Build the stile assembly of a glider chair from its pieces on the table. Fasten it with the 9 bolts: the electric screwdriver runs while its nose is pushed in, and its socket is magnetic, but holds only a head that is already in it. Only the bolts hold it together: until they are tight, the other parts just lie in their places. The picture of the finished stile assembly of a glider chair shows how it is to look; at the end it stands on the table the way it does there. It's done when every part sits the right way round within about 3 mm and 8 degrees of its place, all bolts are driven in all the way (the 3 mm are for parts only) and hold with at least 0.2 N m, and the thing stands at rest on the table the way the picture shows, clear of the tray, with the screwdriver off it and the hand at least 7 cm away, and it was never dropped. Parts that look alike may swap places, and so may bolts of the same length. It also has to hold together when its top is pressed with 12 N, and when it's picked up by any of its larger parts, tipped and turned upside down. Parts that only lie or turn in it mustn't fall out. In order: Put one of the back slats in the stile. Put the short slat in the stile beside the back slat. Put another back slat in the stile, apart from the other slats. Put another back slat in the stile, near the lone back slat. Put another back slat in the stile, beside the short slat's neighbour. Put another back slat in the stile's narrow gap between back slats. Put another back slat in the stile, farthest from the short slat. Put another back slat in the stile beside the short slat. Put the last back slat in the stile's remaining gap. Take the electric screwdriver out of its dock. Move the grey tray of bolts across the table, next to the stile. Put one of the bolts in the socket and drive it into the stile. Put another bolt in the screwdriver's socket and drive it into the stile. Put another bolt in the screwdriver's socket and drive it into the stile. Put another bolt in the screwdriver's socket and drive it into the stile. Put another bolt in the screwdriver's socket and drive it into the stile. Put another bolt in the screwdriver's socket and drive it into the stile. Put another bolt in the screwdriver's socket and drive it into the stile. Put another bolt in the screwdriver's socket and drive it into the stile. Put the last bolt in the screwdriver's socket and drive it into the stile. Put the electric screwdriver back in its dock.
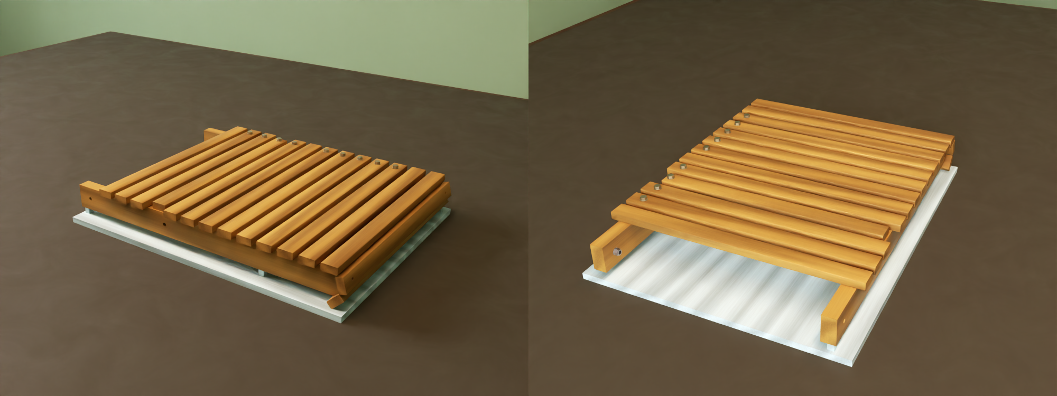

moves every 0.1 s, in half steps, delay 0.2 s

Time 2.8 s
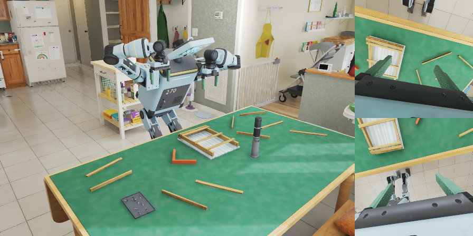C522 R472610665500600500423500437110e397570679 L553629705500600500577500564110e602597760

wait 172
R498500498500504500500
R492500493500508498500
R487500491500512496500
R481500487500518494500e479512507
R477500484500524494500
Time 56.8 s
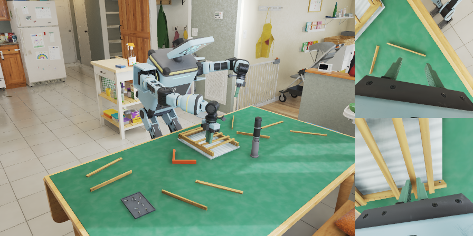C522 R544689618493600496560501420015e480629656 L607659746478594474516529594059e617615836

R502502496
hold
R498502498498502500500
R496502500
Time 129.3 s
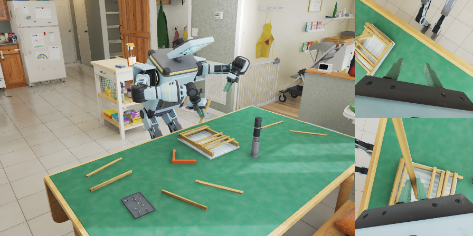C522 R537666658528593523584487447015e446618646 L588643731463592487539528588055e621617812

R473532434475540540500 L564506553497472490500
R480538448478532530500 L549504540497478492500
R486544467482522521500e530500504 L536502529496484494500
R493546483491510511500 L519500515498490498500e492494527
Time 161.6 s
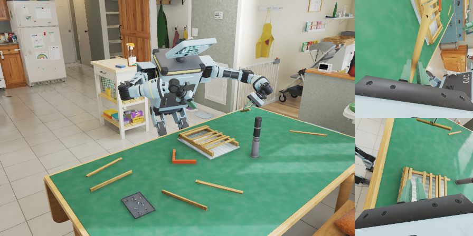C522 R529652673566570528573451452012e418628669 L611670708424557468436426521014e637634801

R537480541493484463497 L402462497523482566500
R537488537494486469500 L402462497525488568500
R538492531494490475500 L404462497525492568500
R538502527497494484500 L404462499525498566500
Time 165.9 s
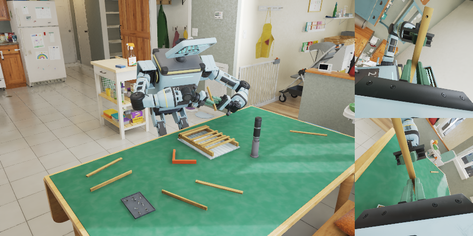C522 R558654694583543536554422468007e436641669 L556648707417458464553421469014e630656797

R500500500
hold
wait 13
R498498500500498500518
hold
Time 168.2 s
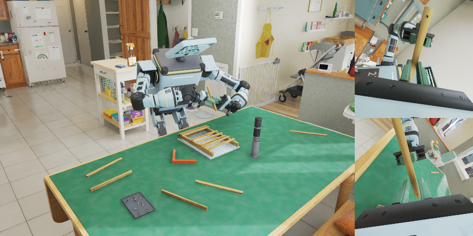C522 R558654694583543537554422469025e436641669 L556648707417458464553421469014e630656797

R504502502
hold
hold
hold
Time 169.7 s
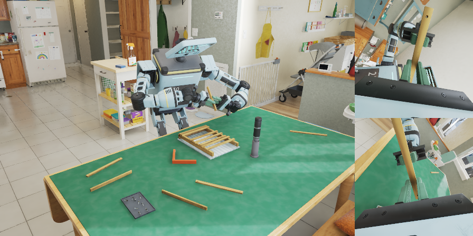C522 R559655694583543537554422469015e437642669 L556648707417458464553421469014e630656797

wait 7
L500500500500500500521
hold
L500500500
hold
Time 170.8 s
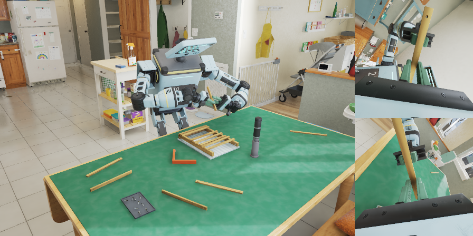C522 R559655694583543537554422469015e437642669 L556648707417458464553421469022e630656797

hold
R498500500 L506504502
R494498498 L516506507
R483496489500502506500 L531514514500500498500
R470498478501506514500 L543520519502500496505
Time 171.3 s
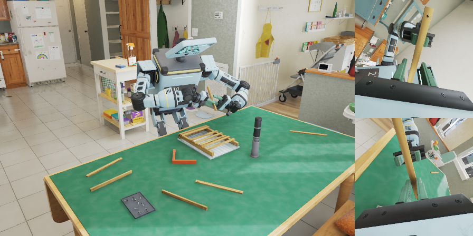C522 R558655694583543537554422469015e436641669 L557649707417458464553421469035e630656798

R457506461502510528500 L551522520507500488500
R448518446503516542500 L553522520512498477503
R447528434504522556500 L549518516517498461500
R447534428503526564500 L545514513522498449504
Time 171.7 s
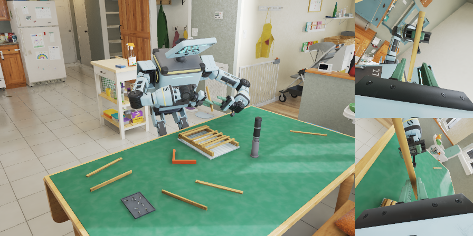C522 R551655687577554533563431465015e432634668 L567653711414465462548419467040e633649805

R446538422499532568500 L545510511526498442500
R446540420495536568500 L545512509529496438504
R444538420491540566500 L547512509529496438500
R444536420489540563500 L551512514529496438504
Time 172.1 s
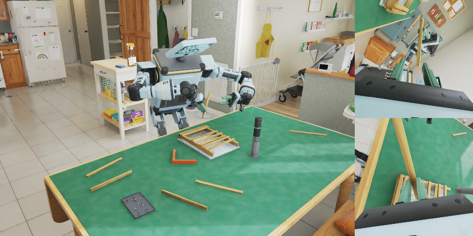C522 R540663671550584519578466448015e436621666 L577656714410506458517414452048e637633812

R447536424486538559500 L551510516529496438500
R453538432482536553500e556468504 L553510514529496436503
R464542449485530541500 L555508514531496436500e503476480
R475544464488520527500e536502505 L557506514531496438503
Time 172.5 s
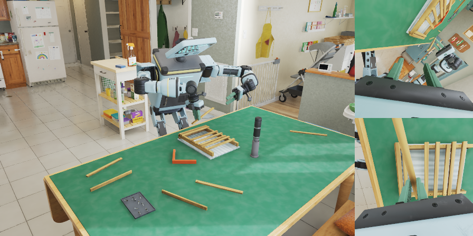C522 R529669656516599505571492430015e444614666 L586658717422548460485424437052e637627815

R487542481493510514500 L553502512526498442500
R494552496498504506500 L547508513524498450500
R500532500 L535500511517498463500
R500520502 L523500508512498475500
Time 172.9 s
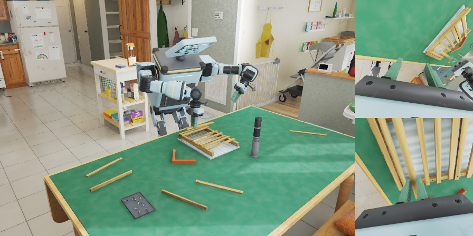C522 R523680648493600495559500420015e452615667 L599659720457587475456456421058e638622808

R500510500 L510500505
L502502502502500496504
hold
L500500500500500500497
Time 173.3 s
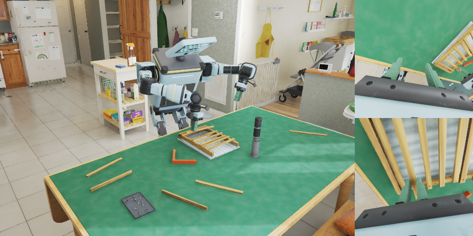C522 R523684648493600495560500420015e452616667 L603659721472594481452469418061e638621805

hold
hold
hold
hold
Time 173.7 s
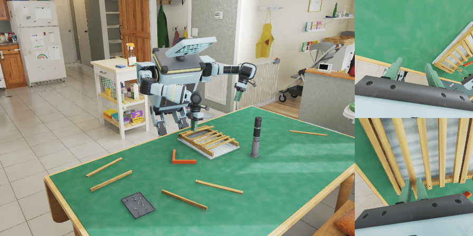C522 R523684648493600495560500420015e452616667 L604659721472594481452469418059e638621805

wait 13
R502504500
R502510498
R502514498
R502514498
R502510498
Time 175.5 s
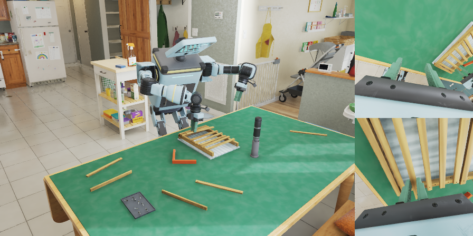C522 R523686648493600495560500420015e453617667 L604659721472594481452469418059e638621805

R500506500
R498504502
R496504504
hold
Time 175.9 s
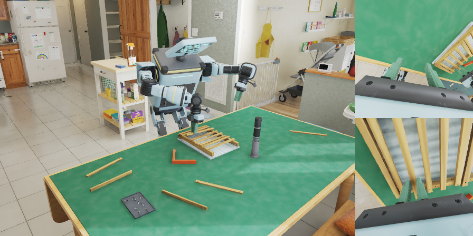C522 R524687648493600495560500420015e453618667 L604659721472594481452469418059e638621805

R498502504
hold
R498500502
R498502500
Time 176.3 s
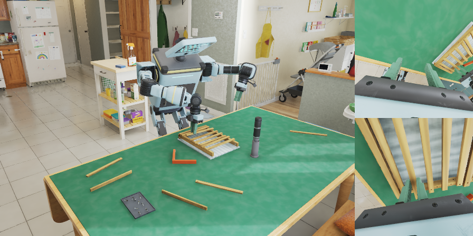C522 R523688649494600495560500420015e452618667 L604659721472594481452469418059e638621805

R500502496
R502502494
R502502496500500502500
R502502496
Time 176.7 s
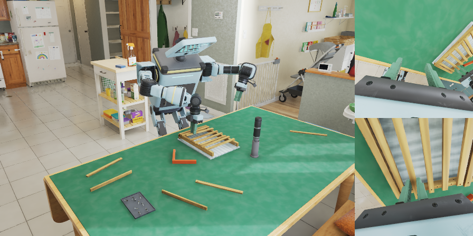C522 R523688648494600495560500420015e452619667 L604659721472594481452469418059e638621805

hold
R500502500
R498502502
R496504502
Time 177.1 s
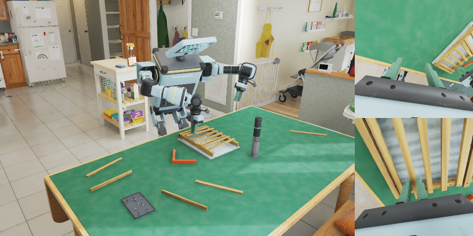C522 R523688648493600495560500420015e453619667 L604659721472594481452469418059e638621805

R496502502
R496502504
R498502504
R498502500
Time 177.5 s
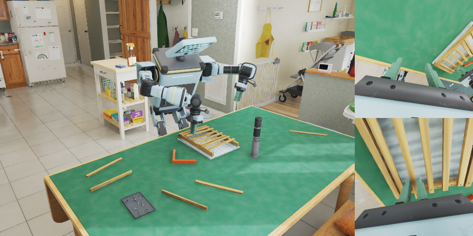C522 R523689648493600495559500420015e452619667 L604659721472594481452469418059e638621805

R500502498
R500502496
R502504496
R502504494
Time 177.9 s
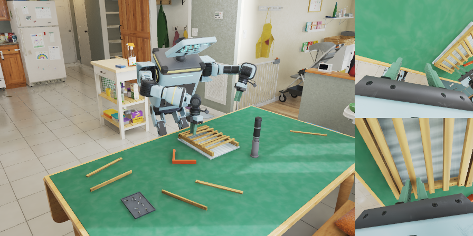C522 R522689648493600495559500420015e452619667 L604659721472594481452469418059e638621805

hold
hold
R498500500
R496500500
R496500500
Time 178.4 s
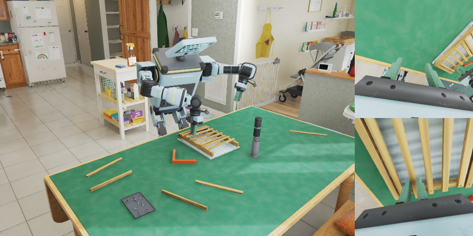C522 R523690647493600495560500420015e453620667 L604659722472594481452469418059e638621805

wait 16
R496502498
R498504498
R498506500
R498506500
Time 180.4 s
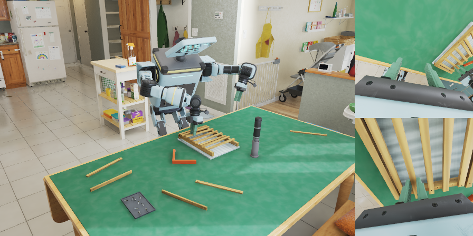C522 R523690648493600495560500420015e452620667 L604659722472594481452469418059e638621805

R498506500
hold
R500502500500500500514
R500500500500500500505
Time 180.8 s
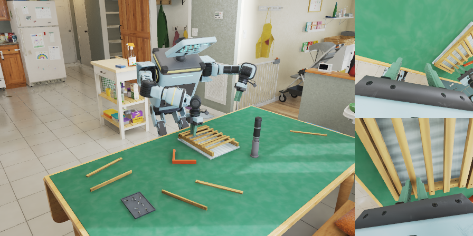C522 R522691648493600495559500420015e452620667 L604659721472594481452469418059e638621805

hold
hold
hold
R500500500
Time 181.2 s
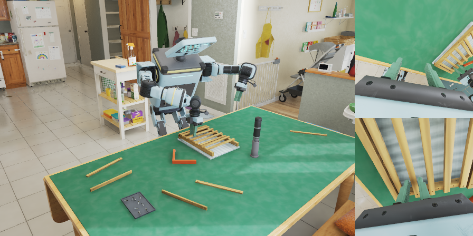C522 R522691648494600495559500420020e452620667 L604659721472594481452469418059e638621805

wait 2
R500498500
R500496500
R500488500500500500503
R500476500
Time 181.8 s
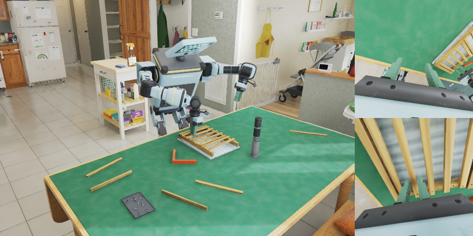C522 R522691648493600495560500420020e452620667 L604659721472594481452469418059e638621805

R500462500500500500508
R500446500
R500434500500500500510
R500430500
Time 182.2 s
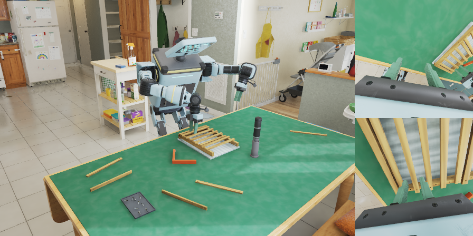C522 R522685648493600495560500420031e452618667 L604659721472594481452469418059e638621805

R500438502500500500503
R500456502
R500474500
hold
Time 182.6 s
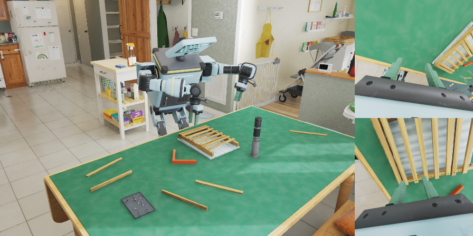C522 R522671648494600495560500420044e451611667 L604659721472594481452469418059e638621805

R500498500
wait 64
B500499500
B501496500
B503490500
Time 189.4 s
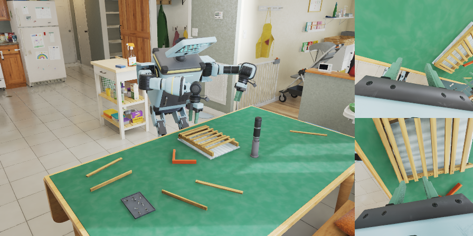C522 R522669648494600495559500420044e451609667 L604659721472594481452469418059e638621805

B505484500
B506479500
B507474501
B508470501
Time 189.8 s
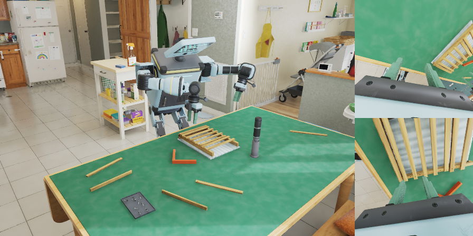C522 R520669646493600495559500420044e448609665 L601659719472594481452469418059e635621803

B509468500
B510466500
B510464501
B510464501
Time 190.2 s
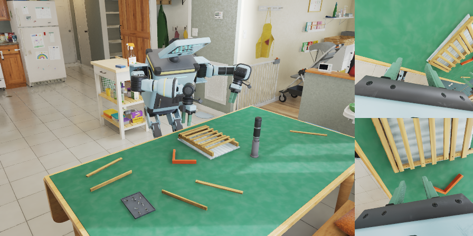C522 R510669637494600495560500420044e438609657 L591659711472594481452469418059e625621795

B509465500
B509466500
L500500500 B509469500
B508473501
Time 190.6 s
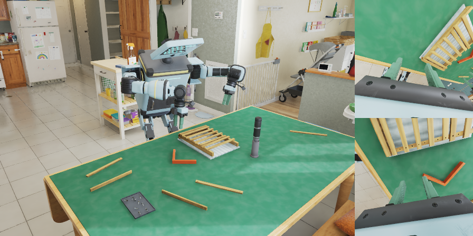C522 R496669626494600495560500420044e423609644 L577659700472594481452469418059e610621782

B506478501
B505482500
B503488500
B502493500
